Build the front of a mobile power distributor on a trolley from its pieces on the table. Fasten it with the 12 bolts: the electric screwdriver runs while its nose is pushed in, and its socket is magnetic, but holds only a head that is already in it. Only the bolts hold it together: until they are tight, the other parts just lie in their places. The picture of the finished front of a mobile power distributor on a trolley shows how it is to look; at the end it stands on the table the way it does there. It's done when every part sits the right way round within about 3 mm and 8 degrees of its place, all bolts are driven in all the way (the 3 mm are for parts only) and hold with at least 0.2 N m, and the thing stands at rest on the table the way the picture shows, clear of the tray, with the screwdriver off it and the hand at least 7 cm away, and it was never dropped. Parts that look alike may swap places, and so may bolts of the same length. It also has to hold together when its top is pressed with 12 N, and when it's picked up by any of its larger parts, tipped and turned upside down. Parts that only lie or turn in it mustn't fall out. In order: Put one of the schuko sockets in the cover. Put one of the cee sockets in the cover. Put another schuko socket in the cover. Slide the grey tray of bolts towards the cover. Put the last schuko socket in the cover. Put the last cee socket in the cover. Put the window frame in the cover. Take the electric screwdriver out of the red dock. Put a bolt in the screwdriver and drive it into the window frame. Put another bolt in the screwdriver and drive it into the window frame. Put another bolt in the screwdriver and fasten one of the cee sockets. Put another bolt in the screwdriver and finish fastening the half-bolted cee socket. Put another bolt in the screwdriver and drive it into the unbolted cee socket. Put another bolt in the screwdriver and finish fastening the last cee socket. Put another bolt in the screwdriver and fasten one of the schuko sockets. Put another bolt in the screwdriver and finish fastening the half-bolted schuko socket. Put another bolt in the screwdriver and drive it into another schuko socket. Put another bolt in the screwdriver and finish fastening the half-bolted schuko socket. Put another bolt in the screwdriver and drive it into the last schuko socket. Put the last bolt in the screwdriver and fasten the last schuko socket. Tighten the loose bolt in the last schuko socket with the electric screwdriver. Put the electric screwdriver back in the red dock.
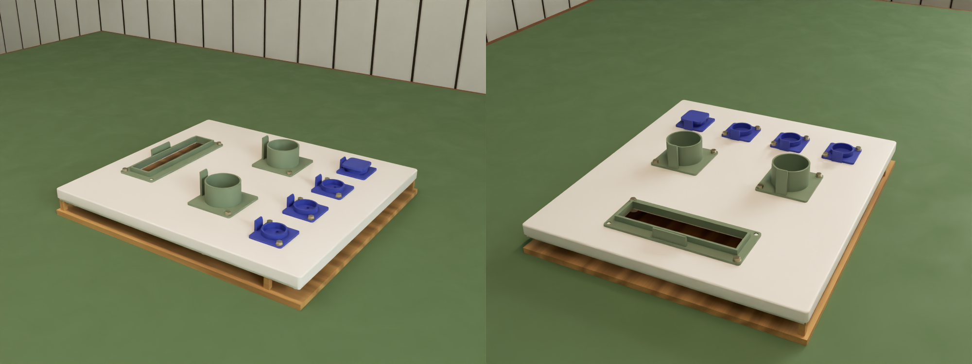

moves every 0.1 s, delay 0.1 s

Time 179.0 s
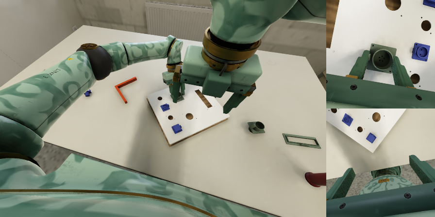C558 R519563292501600499596499473110e591515283 L514618346519589459409500459045e449552323 E515558

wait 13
L500499500
hold
hold
hold
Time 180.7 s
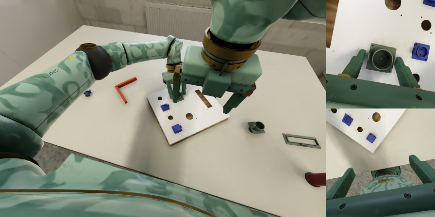C558 R519563292501600499596499474110e591515283 L514618346519590460409501459059e449552323 E515558

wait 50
R505499500 L499497501
R515499500 L498490503
R527499500 L495484505
R538499501 L490479507
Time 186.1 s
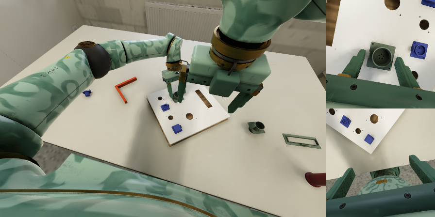C558 R526562292501600500596499474110e597515279 L513615347519590460409501459059e448550324 E515558

R545499500 L483477507501500501510
R550499497 L474478505502500502500
R552499494 L465480502503500502500
R552499491 L456484501504500502500
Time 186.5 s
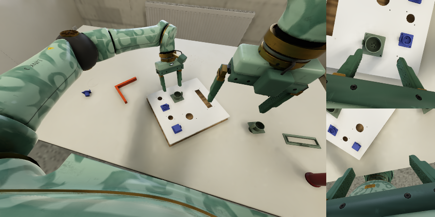C558 R546562291500600500596500474110e614515264 L502606350517591463409500459069e437543325 E515558

R549498488 L451489500505500502500
R546498485 L448492499505500502500
R541498484 L447495499504500503500
R533498486 L447498499504500503500
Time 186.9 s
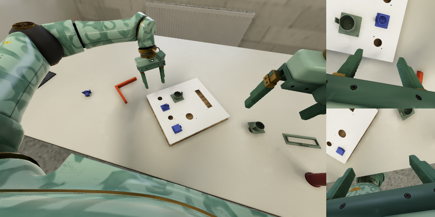C558 R566562286500600500596500474110e626517245 L480602350514594470409501458069e416539323 E515558

R522499490 L447500499505500503500
R510499495 L447501499505501503500
L447501499505501503500
L447501499505500503500
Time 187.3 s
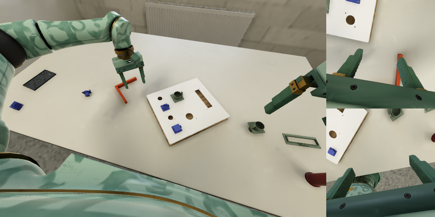C558 R572561283500600499596499474110e628518239 L457602350511597478409501459069e398536315 E515558

L447500499505500503500
L447500499505500503500
L447500499505500503500
L447500499505500503500
